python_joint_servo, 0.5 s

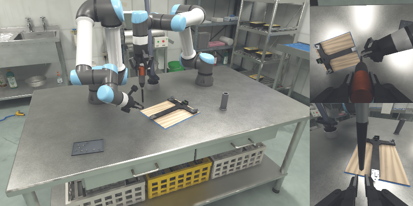R joints -15 10 124 90 55 31, 412 -230 96, -40 70 -59, 87 50 0, 15. L joints 51 29 60 89 90 50, 400 -208 298, 0 1 -100, -2 -100 -1, 35. Camera 1451 -522 700, -82 31 -48, 35 94 0
right.servo_j([-0.256, 0.183, 2.164, 1.580, 0.952, 0.534])
right.gripper.move(0.015)
left.servo_j([0.885, 0.514, 1.040, 1.550, 1.570, 0.869])
left.gripper.move(0.035)

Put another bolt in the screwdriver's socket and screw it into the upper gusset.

right.servo_j([-0.269, 0.183, 2.148, 1.557, 0.961, 0.523])
left.servo_j([0.883, 0.505, 1.037, 1.538, 1.570, 0.867])
left.gripper.move(0.000)
